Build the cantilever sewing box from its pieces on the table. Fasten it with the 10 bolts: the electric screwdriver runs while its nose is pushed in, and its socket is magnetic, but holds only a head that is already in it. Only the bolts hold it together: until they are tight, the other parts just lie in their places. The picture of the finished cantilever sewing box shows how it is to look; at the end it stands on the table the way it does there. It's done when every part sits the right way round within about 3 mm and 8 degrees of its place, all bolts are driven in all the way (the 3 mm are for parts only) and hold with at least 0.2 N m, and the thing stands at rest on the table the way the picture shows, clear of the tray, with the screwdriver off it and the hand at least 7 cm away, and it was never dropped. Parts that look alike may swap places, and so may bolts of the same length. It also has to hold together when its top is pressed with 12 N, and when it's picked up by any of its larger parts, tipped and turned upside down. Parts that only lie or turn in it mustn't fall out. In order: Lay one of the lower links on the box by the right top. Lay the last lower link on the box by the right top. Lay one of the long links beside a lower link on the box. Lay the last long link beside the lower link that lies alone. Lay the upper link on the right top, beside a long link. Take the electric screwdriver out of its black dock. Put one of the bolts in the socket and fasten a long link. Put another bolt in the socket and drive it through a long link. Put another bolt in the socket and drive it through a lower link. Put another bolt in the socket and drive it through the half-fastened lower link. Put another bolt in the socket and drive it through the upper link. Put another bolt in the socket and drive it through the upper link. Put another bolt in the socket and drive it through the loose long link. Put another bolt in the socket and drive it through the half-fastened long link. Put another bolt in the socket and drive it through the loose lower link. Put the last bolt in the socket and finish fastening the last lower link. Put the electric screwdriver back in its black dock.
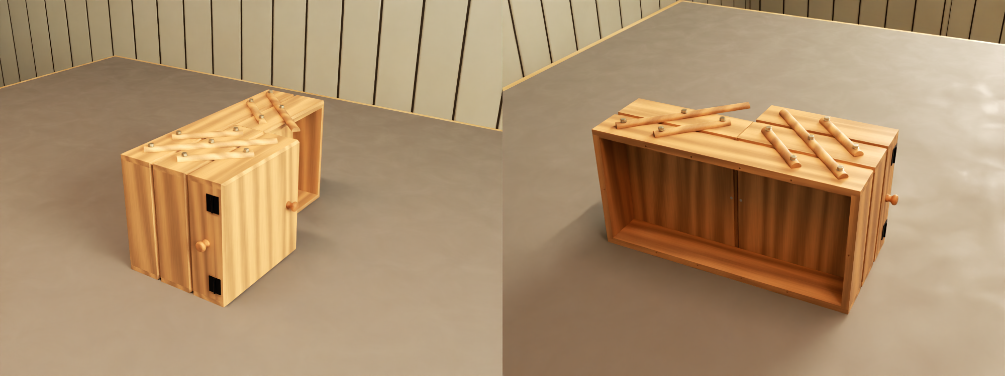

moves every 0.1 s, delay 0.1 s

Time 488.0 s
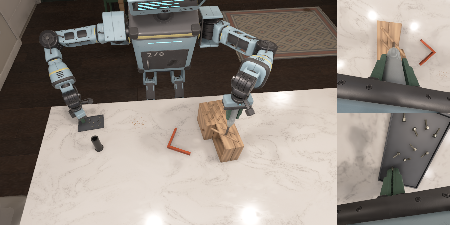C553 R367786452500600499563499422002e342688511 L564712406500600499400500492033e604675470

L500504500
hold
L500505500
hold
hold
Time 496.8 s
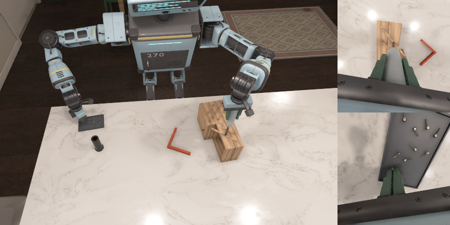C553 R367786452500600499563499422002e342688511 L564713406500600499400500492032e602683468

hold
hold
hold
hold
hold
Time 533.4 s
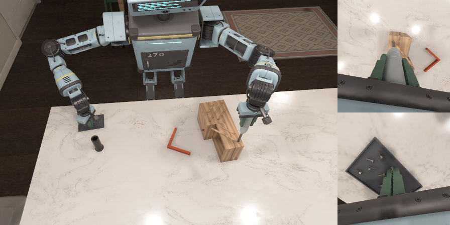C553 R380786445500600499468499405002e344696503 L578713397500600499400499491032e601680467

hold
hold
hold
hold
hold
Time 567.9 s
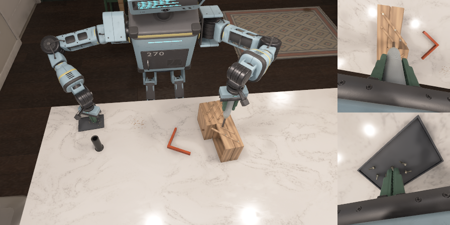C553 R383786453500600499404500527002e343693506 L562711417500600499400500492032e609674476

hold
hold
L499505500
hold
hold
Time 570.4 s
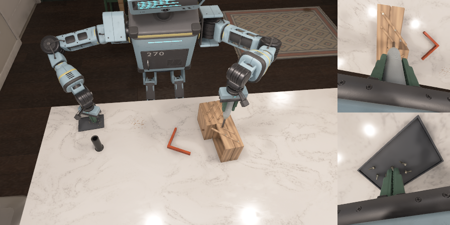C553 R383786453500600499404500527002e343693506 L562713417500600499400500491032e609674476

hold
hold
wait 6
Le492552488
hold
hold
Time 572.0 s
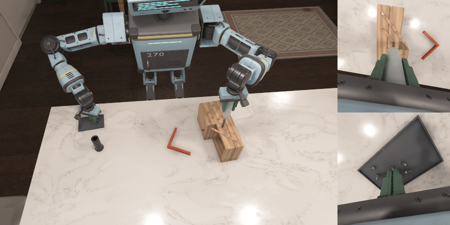C553 R383786453500600499404500527002e343693506 L562713417500600499400500492032e607687473

L499505500
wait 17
L499504500
R500500500 L499493500501498501500e501491501
R500497500 L498479501501495500500e501477501
R500492500 L494475503500498502500e500474501
R500488501 L488477505499503503500e499478502
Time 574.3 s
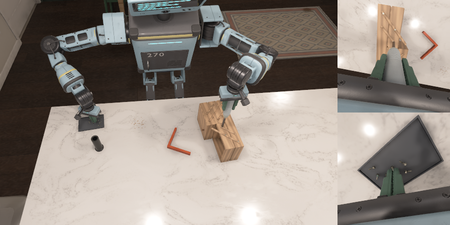C553 R384786453500600500404500527002e343693507 L561709417500600500401500489032e607682473

R504484499500496499500 L478485508499504505500e499481502
R511483498500492497500 L469494511499502506500e499483502
R522483497500485495500 L463501514500500508500
R532482495499478493500 L457502517499500511500e498501498
R542484494498472490500 L454509518499500512500
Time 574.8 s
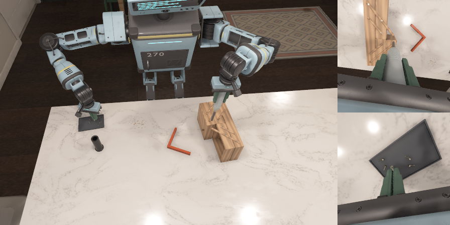C553 R388777452504600499401504514002e343690507 L548702422490599498401490492032e607673473

R548482492496466488500 L452508517499500512500
R552484491494463487500e506511479 L452506517500500512500
R553487491493463487500 L452505519500500512500
R553486491491463487500 L454505519499500512500
R552485493489463486500 L454503517498500511500
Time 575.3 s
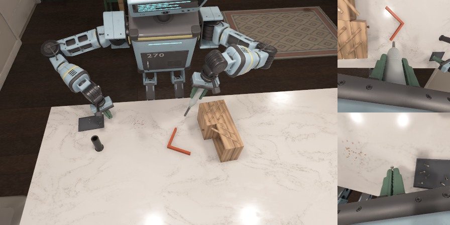C553 R414769448525597500414522454002e346697498 L523707432469595498405468492032e604679469

R552485494488464486500 L454505517499500511500
R553485494486465486500 L454504516500499511500
R553484493485466486500 L458505514500500510500
R551485493484469487500 L464506510499500508500
R546484493485473488500 L473507507499500506500
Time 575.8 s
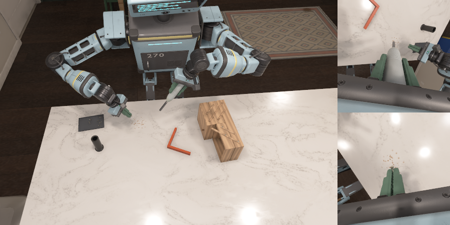C553 R443761444547588503470519407002e353705484 L498709441451587496413451492032e596685463

R540484494487478490500 L482507505500500504500e492505497
R531486496491485493500 L490506502
R521489498494491496500 L496504500
R512494500497495498500 L499504500
R506494500
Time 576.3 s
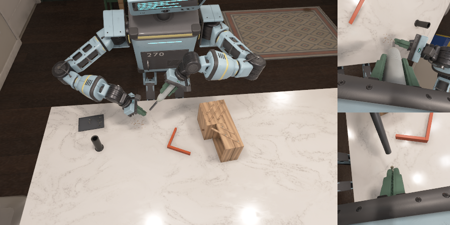C553 R463753441559580505507501400002e362710474 L489713443446584496416446492032e591687461

R503497500
L500499500
hold
hold
hold
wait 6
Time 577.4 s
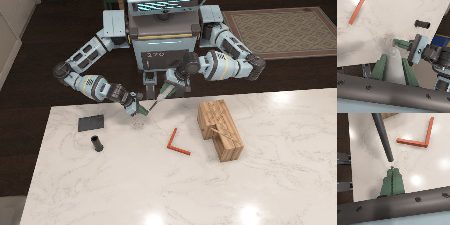C553 R464751441560580505509500400002e363710473 L489713443446584495416446493032e591688461

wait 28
R500499500
R501497500
R503496499
R503495498
R503495498
R503495500
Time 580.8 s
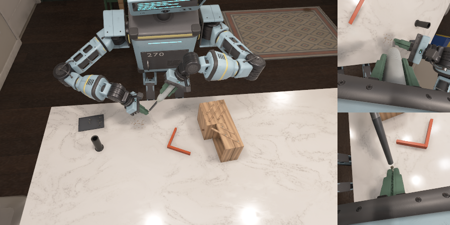C553 R465750441560580505509500400002e363710472 L489713443446584495416446493032e591688461

R502495501
R502495501
R502496500
R502498500
R501498500
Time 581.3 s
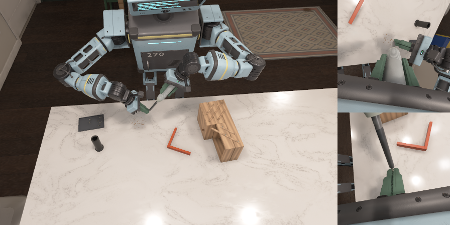C553 R467747441559580505509500400002e364709471 L489713443446584495416446493032e591688461

hold
R500498500500500498500
R501498500500500494500
R502498500501500490500
R503498500501500488500
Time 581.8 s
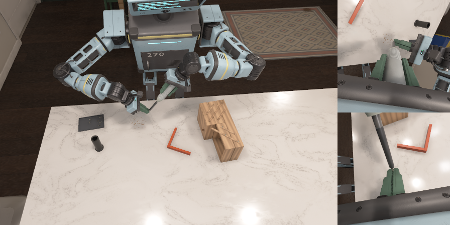C553 R467747441564577505509500400002e363709472 L489713443446584495417445493032e592688461

R504497500501501489500
R505495501500500493500
R505494500500500496500
hold
hold
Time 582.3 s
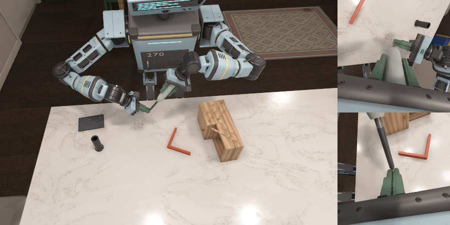C553 R468746441573569506508500400001e361711476 L489713443446584495416446492032e592687461

R500499501
R499501501
R499502500
R498502500
hold
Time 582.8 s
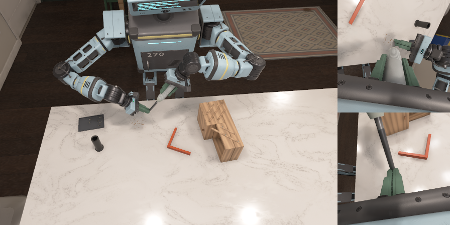C553 R468747441573568506508500400001e361712476 L489713443446584495416446492032e592687461

hold
hold
hold
hold
hold
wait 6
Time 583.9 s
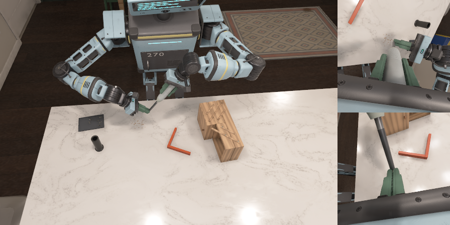C553 R468747441573568506508500400001e361712477 L489713443446584495416445493032e591688461

hold
hold
hold
hold
hold
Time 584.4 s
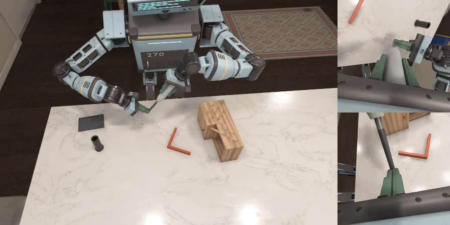C553 R468747441573568506508500400001e361712477 L489713443446584495416445493032e591688461

hold
hold
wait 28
R500500500500500500514
R500500500500500500507 L500499500
L499499500
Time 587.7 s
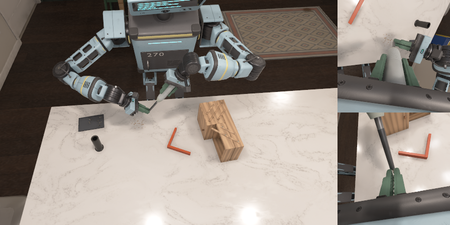C553 R468747441573568506508500400010e361712477 L489713443446584495416446493032e591688461

R500501500
R498503500 L501497500
R495505501 L505495499
R490508501500501502500 L511493498
R481510503501502504500 L521493495500500499500
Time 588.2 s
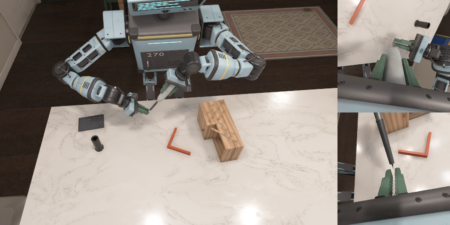C553 R466749441573568506508500400007e360712477 L490712442446584495416446493032e592687461

R472511505502503506500 L530493491500500497500
R463512507503504509500 L538494486500500496500
R457513508504505512500 L544495483501500495500
R452515510504506513500 L547495482501500495500
R449517510503506514500 L547494481500500495500e519493516
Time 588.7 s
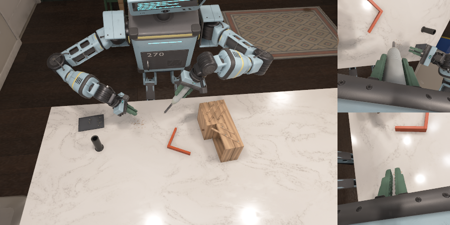C553 R447755444561579504500505400007e353706486 L510709436452588496413452492032e601686468

R448517509503507515500 L548494481500500494500
R447516509503508515500 L550494480500500494500
R446516509503507515500 L550495482500500495500
R445515509503507515500 L550495483500500495500
R444514509502508515500 L549496484501499494500
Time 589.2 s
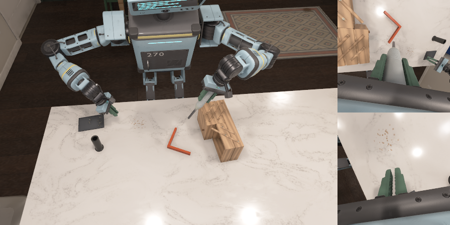C553 R418764449538592502484509402007e345695500 L536707426460592496409460493032e610683476

R443514508501509514500 L549497483501499494500
R446514508501508514500 L548498482500500494500e506493507
R449515508501508514500 L548497480500500494500
R453514509501508514500 L549496478500500494500
R458512509500507512500 L547496479500500495500
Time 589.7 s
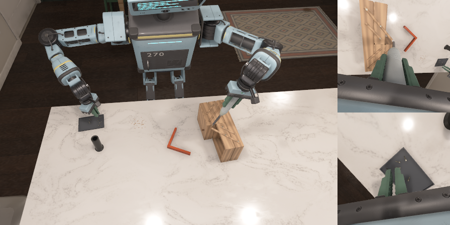C553 R388772454513599500467504406007e342686511 L563705416471596498405471492032e614681480

R468510507500505509500 L543498482500500495500
R478509504500504507500 L538501486500500495500
R487506502 L527503490
R494504501 L517503494500499498500
R498502501499500501500 L508502497
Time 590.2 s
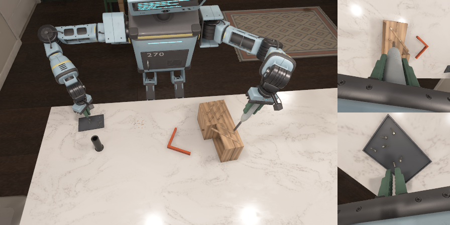C553 R375777456500600500460500408007e342683514 L583706408477597498403477492032e613679479

L502502499500500499500
R500499500500500500500 L499501500
hold
hold
hold
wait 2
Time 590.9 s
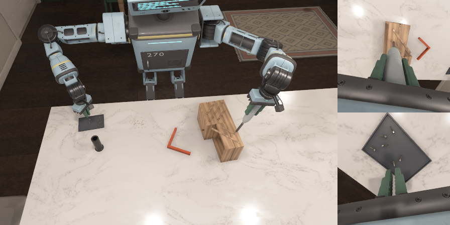C553 R375777456500600499460499408007e342683514 L584707408479598498403478491032e613679479

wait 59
R500501500
R501503500 L499501501
R501506500 L498504502
R500511501 L500505503
R498514501 L501504503
R498515500 L500503502
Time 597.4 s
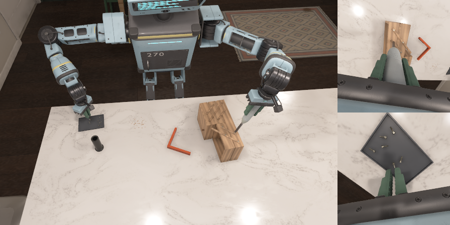C553 R375780457500600499460499408007e342684513 L584709408479598498403479491032e614680480

R498514499 L499502501
R499512499 L500502500
R500508499 L500503500
R500504500
R499502500 L500503501
